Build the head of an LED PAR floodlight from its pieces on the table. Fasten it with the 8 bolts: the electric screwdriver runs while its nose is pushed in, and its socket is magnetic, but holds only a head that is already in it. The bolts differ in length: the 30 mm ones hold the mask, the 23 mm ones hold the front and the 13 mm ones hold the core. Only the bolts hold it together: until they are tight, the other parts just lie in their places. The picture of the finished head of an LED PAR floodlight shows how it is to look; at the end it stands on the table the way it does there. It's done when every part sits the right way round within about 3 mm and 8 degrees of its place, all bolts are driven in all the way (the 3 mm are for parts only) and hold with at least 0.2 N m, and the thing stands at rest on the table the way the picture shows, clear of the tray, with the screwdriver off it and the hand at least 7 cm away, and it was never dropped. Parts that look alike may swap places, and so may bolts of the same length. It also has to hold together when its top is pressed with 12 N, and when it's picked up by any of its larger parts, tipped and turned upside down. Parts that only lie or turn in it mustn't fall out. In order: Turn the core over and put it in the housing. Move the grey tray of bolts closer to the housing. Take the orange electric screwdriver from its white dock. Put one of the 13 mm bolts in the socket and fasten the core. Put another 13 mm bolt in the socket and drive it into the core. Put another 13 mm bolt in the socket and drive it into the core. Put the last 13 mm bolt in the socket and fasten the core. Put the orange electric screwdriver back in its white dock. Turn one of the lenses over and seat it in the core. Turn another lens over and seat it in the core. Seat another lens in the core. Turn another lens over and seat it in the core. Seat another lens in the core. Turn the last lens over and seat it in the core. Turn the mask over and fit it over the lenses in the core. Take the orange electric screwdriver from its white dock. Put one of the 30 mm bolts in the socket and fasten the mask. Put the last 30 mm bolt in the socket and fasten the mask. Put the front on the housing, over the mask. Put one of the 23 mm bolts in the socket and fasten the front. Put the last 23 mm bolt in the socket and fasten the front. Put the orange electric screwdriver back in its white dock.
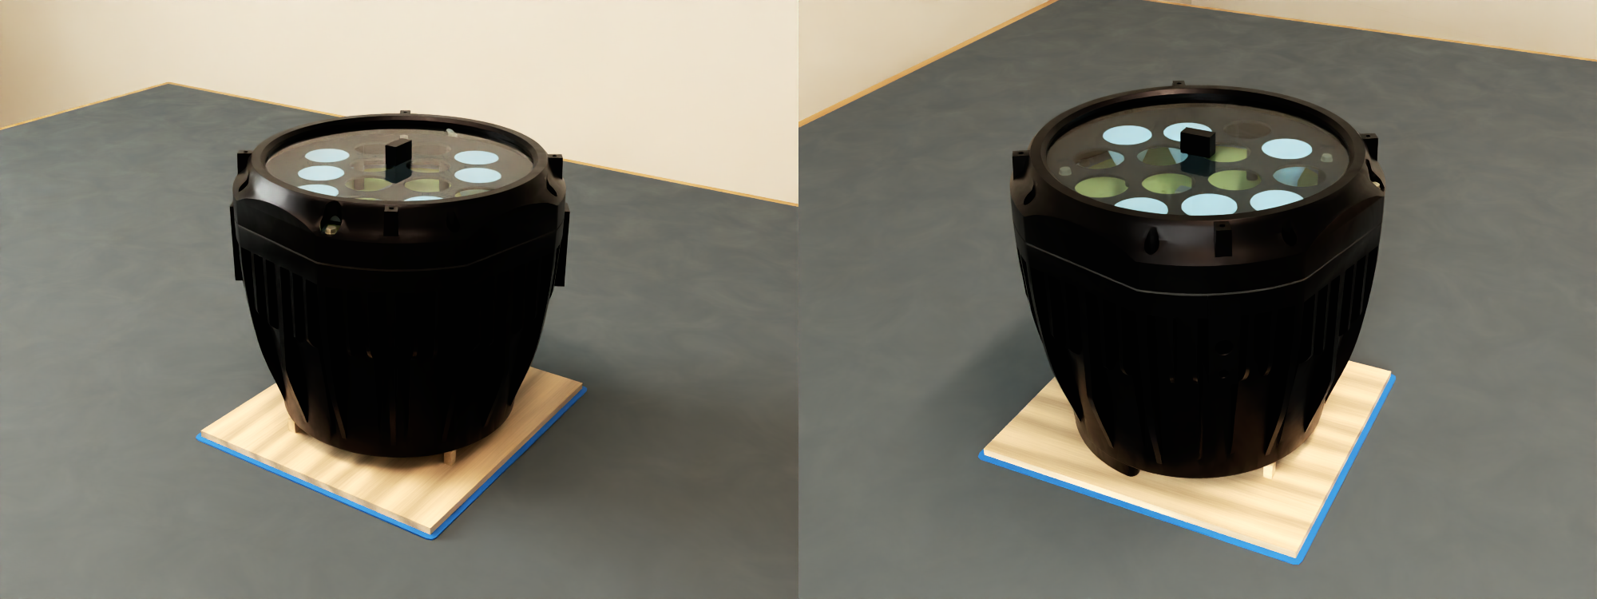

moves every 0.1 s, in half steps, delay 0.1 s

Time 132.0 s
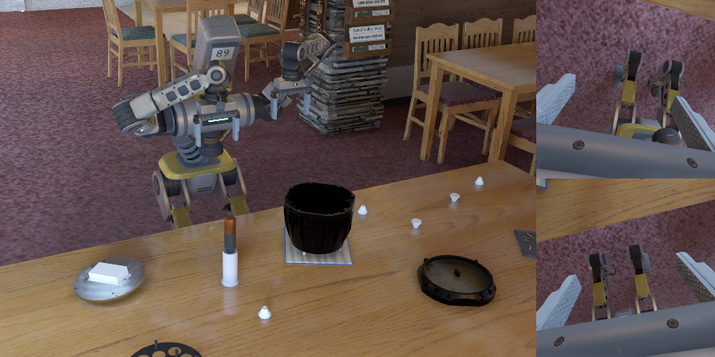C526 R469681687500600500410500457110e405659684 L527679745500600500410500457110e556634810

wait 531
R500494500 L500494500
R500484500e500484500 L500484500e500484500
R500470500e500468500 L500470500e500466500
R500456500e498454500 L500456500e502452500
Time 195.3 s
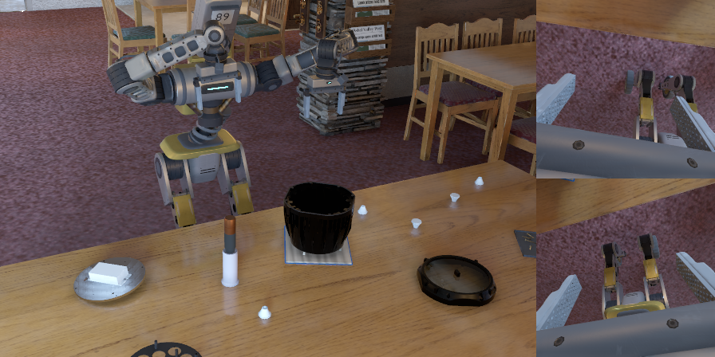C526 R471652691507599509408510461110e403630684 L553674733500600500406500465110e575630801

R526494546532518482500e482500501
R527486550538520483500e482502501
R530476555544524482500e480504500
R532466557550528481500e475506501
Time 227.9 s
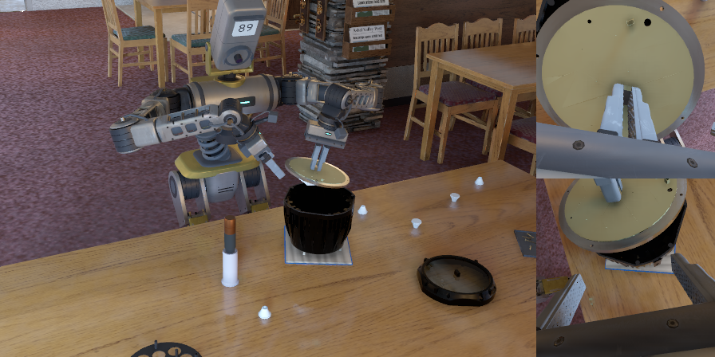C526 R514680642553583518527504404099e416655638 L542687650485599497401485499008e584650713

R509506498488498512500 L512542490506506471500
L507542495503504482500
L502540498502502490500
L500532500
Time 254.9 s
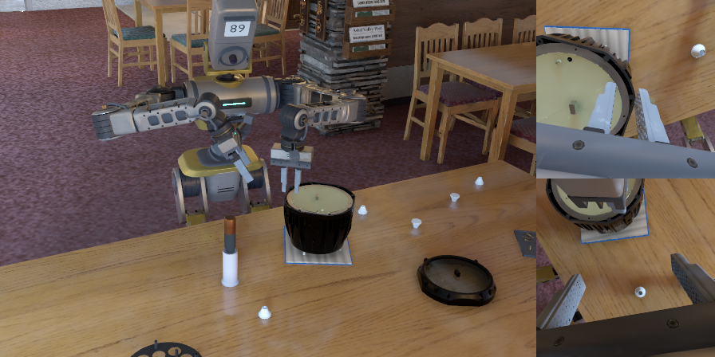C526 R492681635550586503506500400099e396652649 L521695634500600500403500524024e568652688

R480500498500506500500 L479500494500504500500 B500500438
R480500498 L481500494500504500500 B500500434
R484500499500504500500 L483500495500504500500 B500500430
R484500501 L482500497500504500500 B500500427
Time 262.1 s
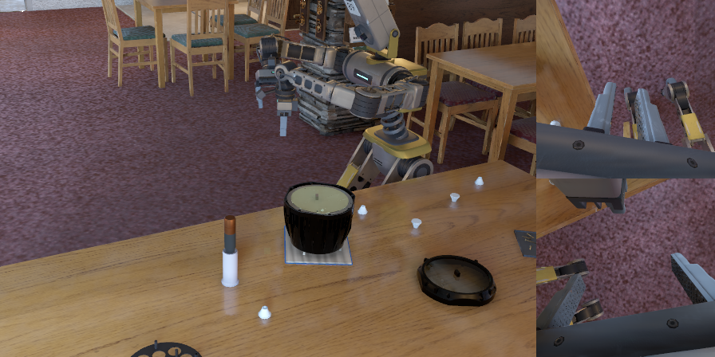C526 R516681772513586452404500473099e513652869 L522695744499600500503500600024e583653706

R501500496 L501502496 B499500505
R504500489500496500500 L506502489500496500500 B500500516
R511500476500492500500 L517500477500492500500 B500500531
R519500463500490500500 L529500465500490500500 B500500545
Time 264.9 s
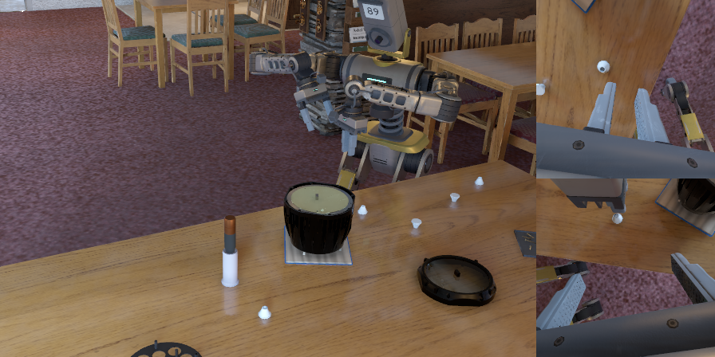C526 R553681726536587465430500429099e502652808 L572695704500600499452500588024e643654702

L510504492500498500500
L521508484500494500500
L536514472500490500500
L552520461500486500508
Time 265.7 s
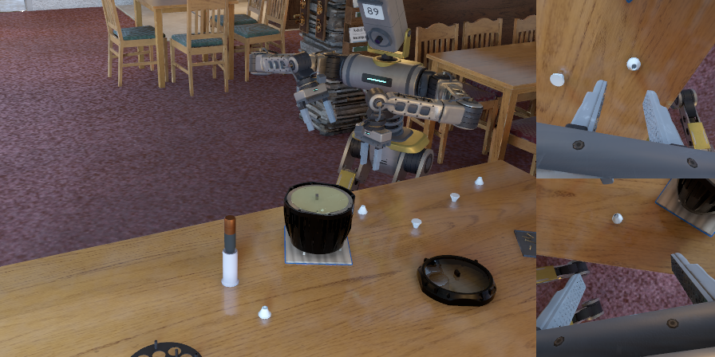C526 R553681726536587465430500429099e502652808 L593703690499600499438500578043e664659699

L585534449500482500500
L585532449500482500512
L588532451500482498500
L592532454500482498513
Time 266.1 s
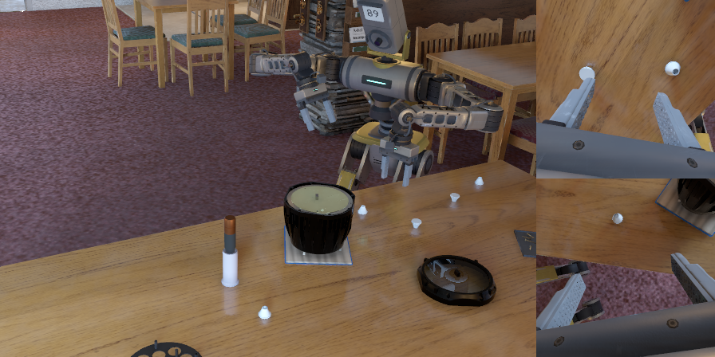C526 R553681726536587465430500429099e502653808 L609709680499600499428500570068e676661701

L593534458500484500500e569506523
L593532460500484500512
L594530463500482500500
L596530465500482500510
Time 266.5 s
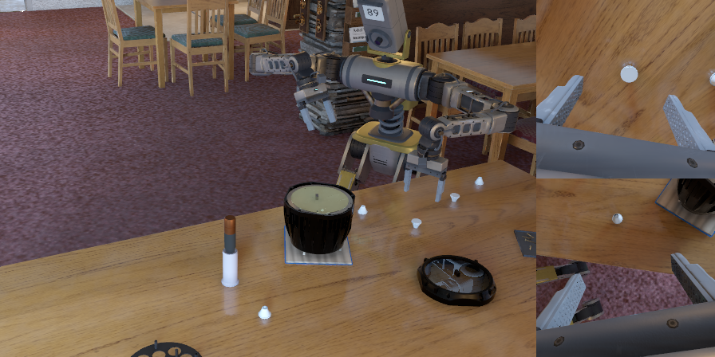C526 R553681726536587465430500429099e502652808 L629716671499600500420500560093e691663706

L598530467500484500500
L597526469500484500507
L597524471500484498500e543494530
L599520472500484498500
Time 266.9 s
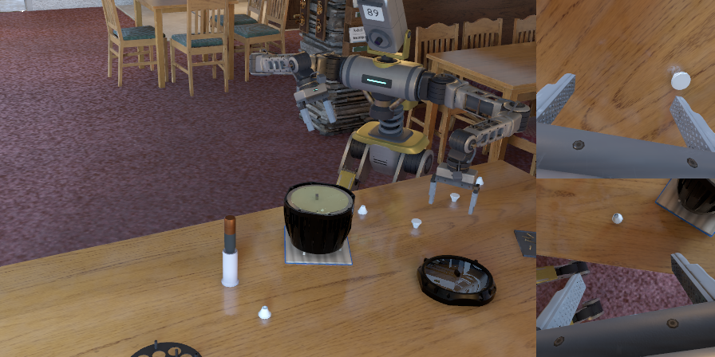C526 R553681726536587465430500429099e502652808 L650722664499600500413499550110e703665712

L601516474500484500500
L602514476500484500500
L600510476498484500500
L600508478498484500500
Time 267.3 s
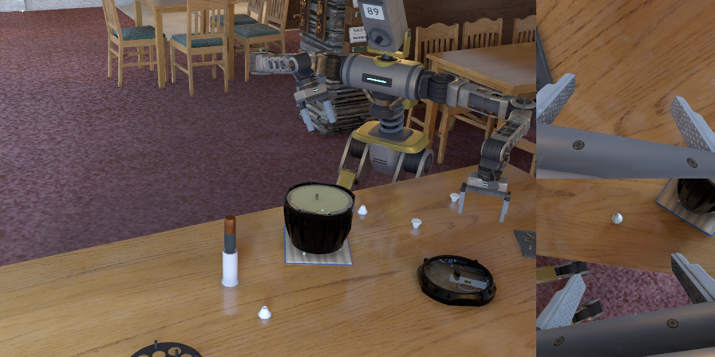C526 R553681726536587465430500429099e502652808 L672726658499600500408499539110e710664719

L603504481500484498500
L605500481500484498500
L605498483500482500500
L594502485500484500500
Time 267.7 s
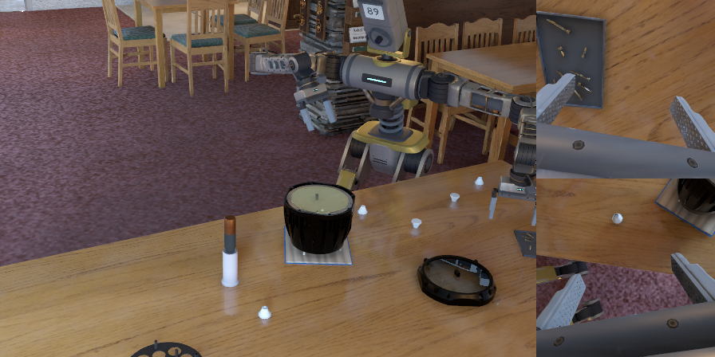C526 R553681726536587465430500429099e502652808 L695727654500600500404500527110e715663723

L578510486500488500500
L557518488498490498500
L540520493498492498500
L525518497
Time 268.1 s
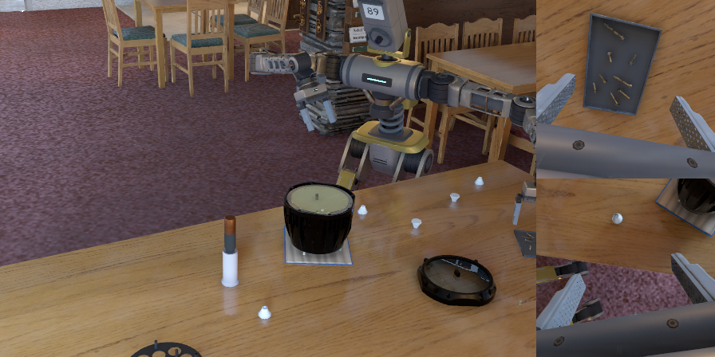C526 R553681726536587465430500429099e502652808 L711730651500600500402500518110e715664723

L511516498
L502512500
L500506500500500500500
hold
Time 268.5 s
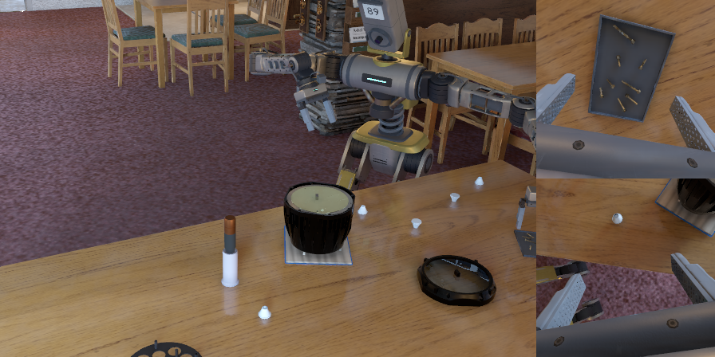C526 R553681726536587465430500429099e502652808 L712732651500600500402500517110e714664723

hold
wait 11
L498506500
L498514502
L500528502
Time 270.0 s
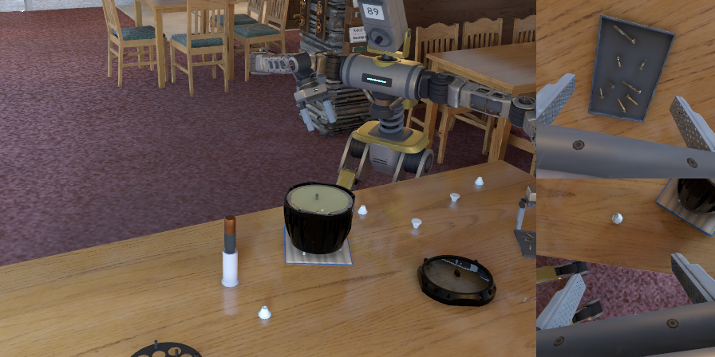C526 R553681726536587465430500429099e502652808 L712733651500600500402500517110e714664722

L500538502500498500500
L500538502
L500532502
L500528502
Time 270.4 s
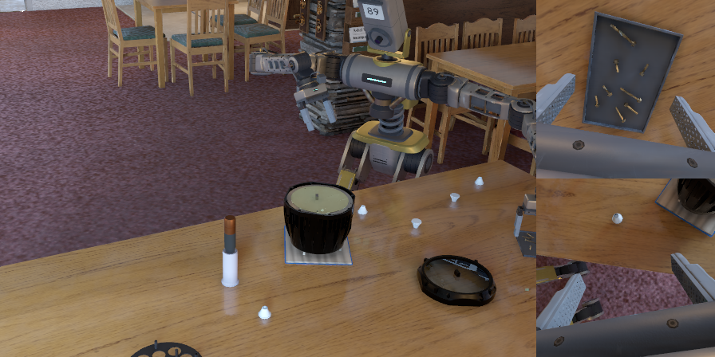C526 R553681726536587465430500429099e502652808 L712740652500600500401500516110e713666722

L500524500
L500518498
L500510500
L500506500
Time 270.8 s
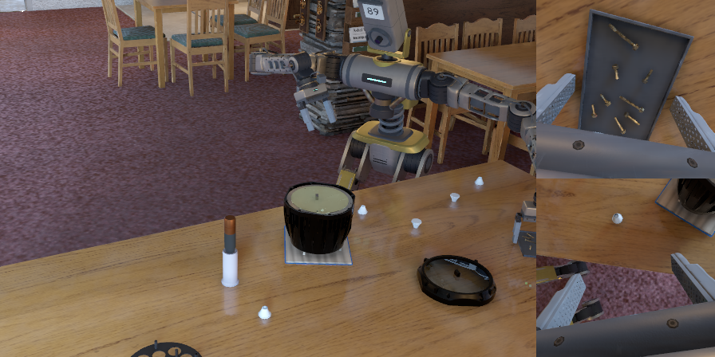C526 R553681726536587465430500429099e502652808 L712745652500600500401500516110e712667720

hold
hold
hold
hold
L500500500500500500460
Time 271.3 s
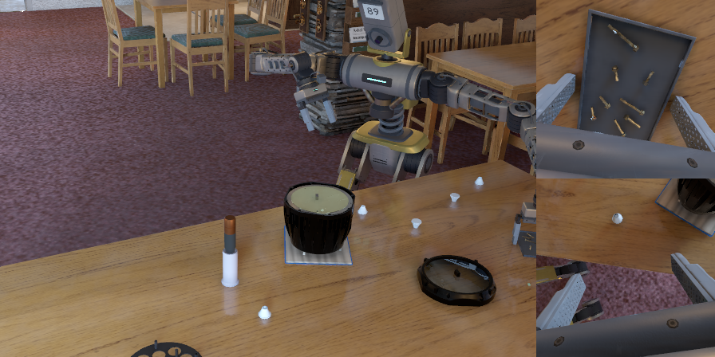C526 R553681726536587465430500429099e502652808 L712746652500600500401500516110e712668720

L500500500500500500460
L500500500500500500460
L500500500500500500490
L500500500500500500490
L500500500500500500490
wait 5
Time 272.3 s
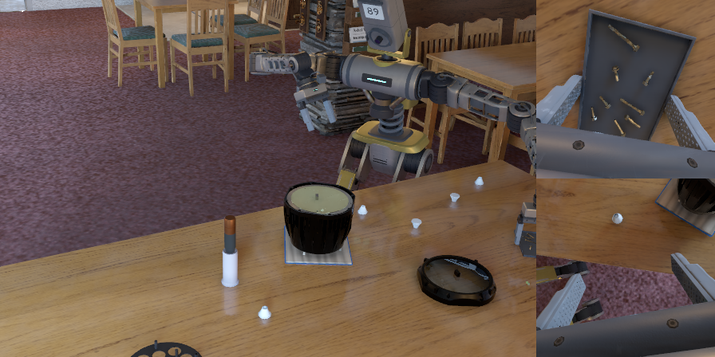C526 R553681726536587465430500429099e502652808 L712746652500600500401500517096e712668720

hold
hold
hold
hold
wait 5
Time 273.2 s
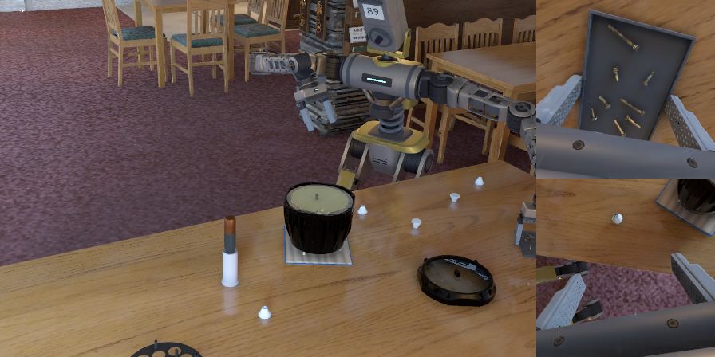C526 R553681726536587465430500429099e502652808 L712746652500600500401500517096e712668720

hold
hold
hold
hold
L500498500
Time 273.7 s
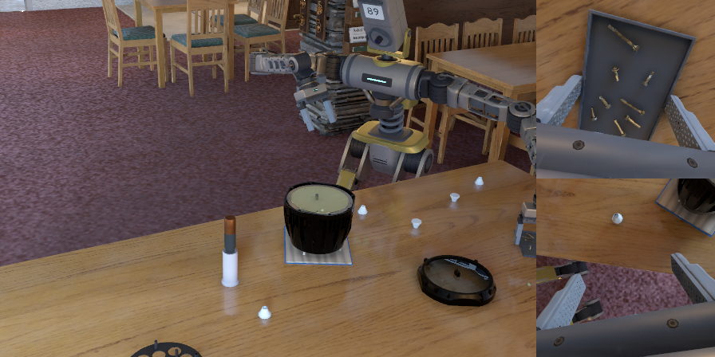C526 R553681726536587465430500429099e502652808 L712746652500600500401500517096e712668720

L500494502
L500486502
L500474500
L496458499500502500500
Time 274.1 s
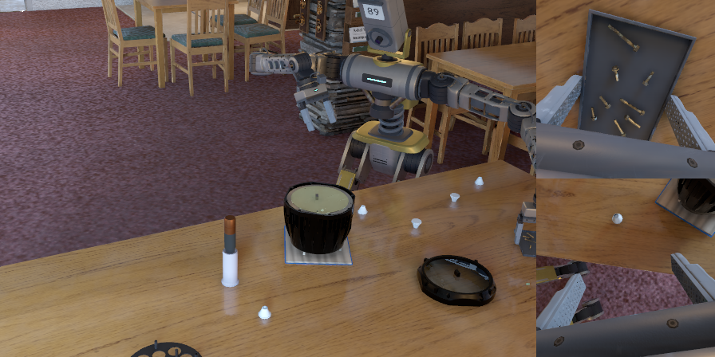C526 R553681726536587465430500429099e502652808 L712745652500600500401500517096e712667721

L488444500500504500500
L475442501500510502500
L461446503500516502500
L444452506502524500500
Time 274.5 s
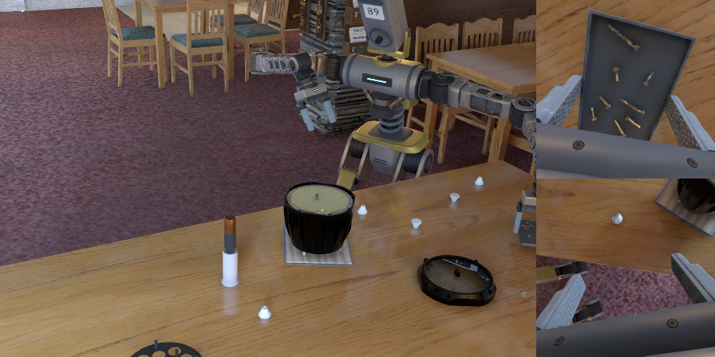C526 R553681726536587465430500429099e502652808 L709735652500600500402500522096e714665722

L425456508502532500500
L414460512502538502500
L409466518502540502500
L406472521502540502500e490494488
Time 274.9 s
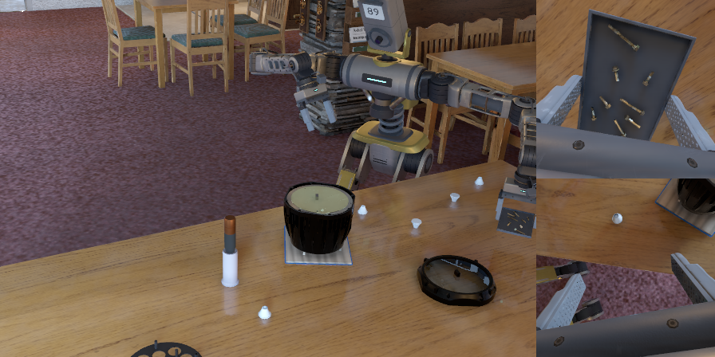C526 R553681726536587465430500429099e502652808 L692727654499600502411499545096e714664722

L408478523502540502500
L414482527502540502500
L413484530502540502500
L414484533502540502500
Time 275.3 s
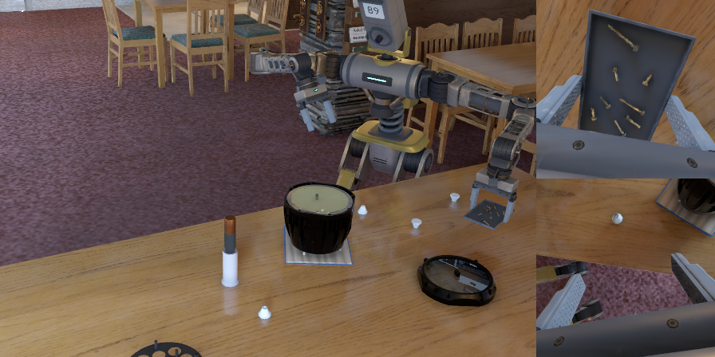C526 R553681726536587465430500429099e501651808 L673724660499600503429497570096e712663720

L418484535500540502500e483496485
Re500504500 L422486538500540502500
L425490543500540502500e483498485
L428492546500542502500
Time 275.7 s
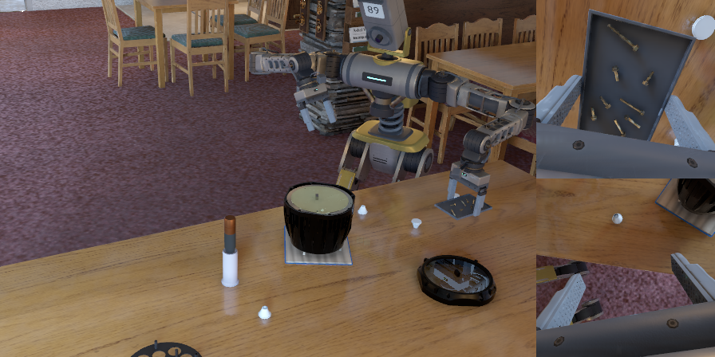C526 R553681726536587465430500429099e501651808 L655722668499600504453496588096e708664717

L430490550500540502500
L435498553500540502500
L437498551500540502500
L441500552498540502500e479500484
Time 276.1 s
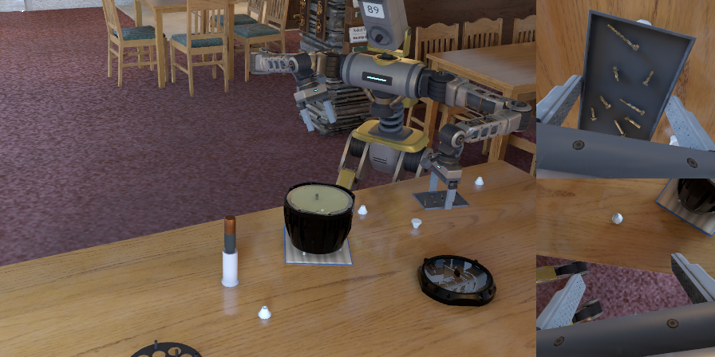C526 R553681726536587465430500429099e501651808 L641722678498600503483497598096e704664714

L445502555498540502500
L450506558498540500500
L456510563500540500500
L462516564500540500500
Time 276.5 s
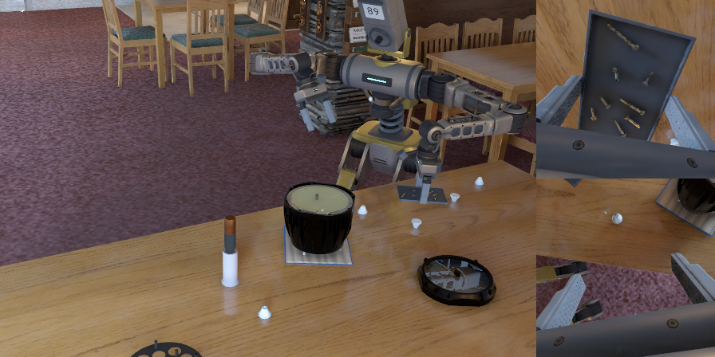C526 R553681726536587465430500429099e502652808 L628725692499600502517498599096e698666710

L468520563498540502500
L470526562498540502500
L477532559498536500500
L481536549498530500500e478512490
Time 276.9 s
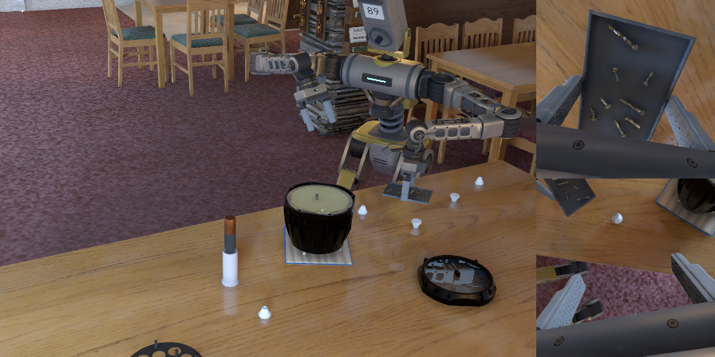C526 R553681726536587465430500429099e502652808 L622730704499600501542500591096e695668708

L489538539500524500500
L493536527500516500500
L497534516500508500500
L499528508500504500500
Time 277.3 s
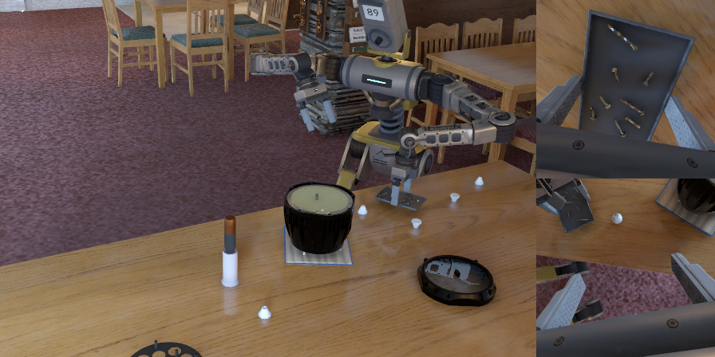C526 R553681726536587465430500429099e502653808 L620740711499600500556500583096e692671707

L502520502
L502514502
L500508500
L498502500
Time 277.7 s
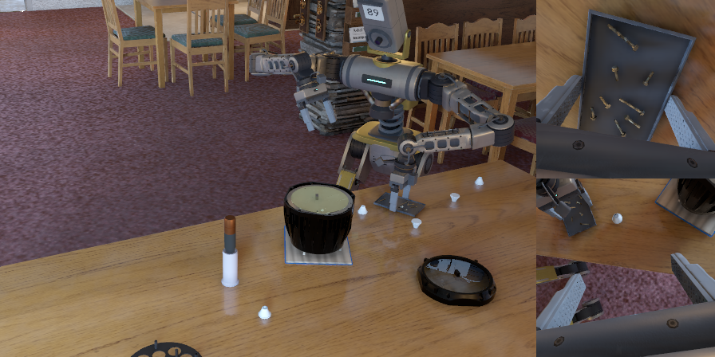C526 R553681726536587465430500429099e502653808 L620745712499600500557500582096e690674707

L500498500
L500498502
hold
hold
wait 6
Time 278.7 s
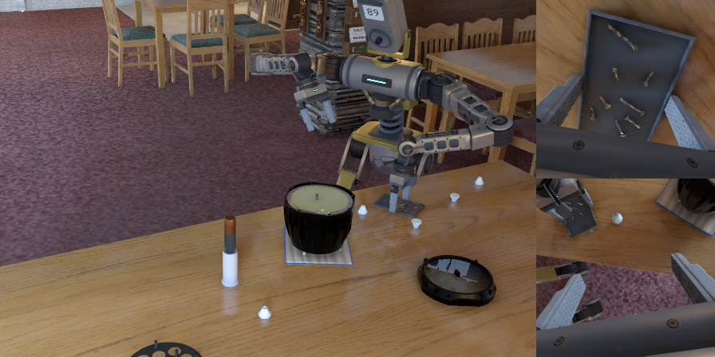C526 R553681726536587465430500429099e502653808 L620746712499600500557500582096e690674707

hold
L500502500500500500514
hold
hold
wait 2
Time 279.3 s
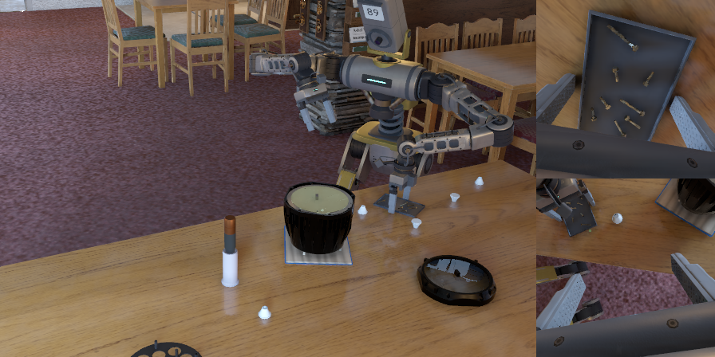C526 R553681726536587465430500429099e502653808 L620746712499600500557500582110e690674707

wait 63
L500496500
L500490500
L500480500
L500468500
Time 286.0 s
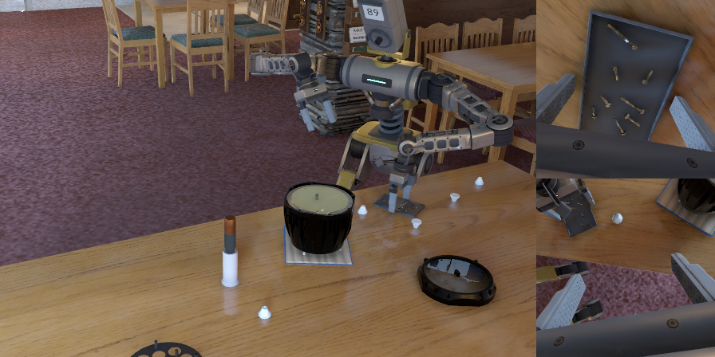C526 R553681726536587465430500429099e502653808 L620744712499600500557500582110e691674707

L500452500
L498436500
L498424498e502468498
L498416500
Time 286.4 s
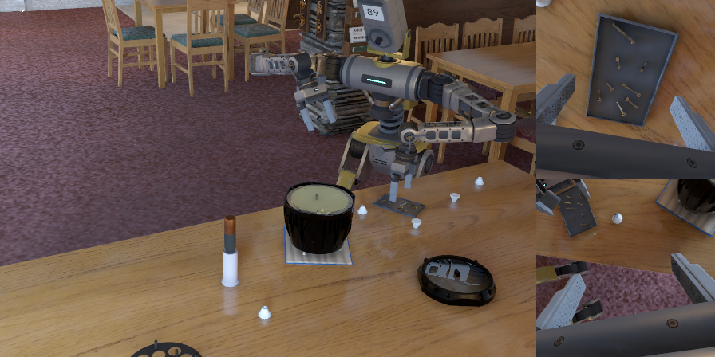C526 R553681726536587465430500429099e502652808 L620731712499600500557500582110e692669707

L498410502
L500408502
L502412502
L502420502
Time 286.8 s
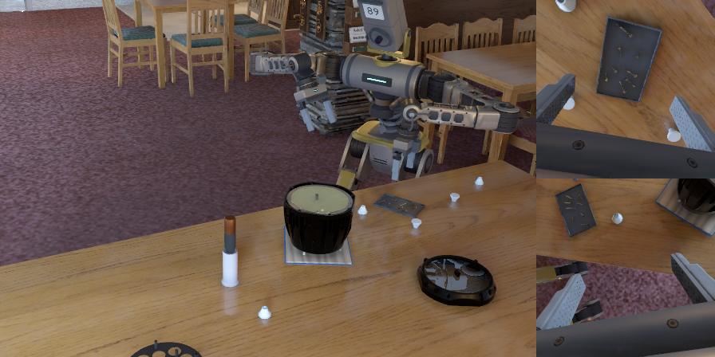C526 R553681726536587465430500429099e502652808 L620711712499600500557500582110e692662706

L500432500
L500444500
L500462498
L500476498
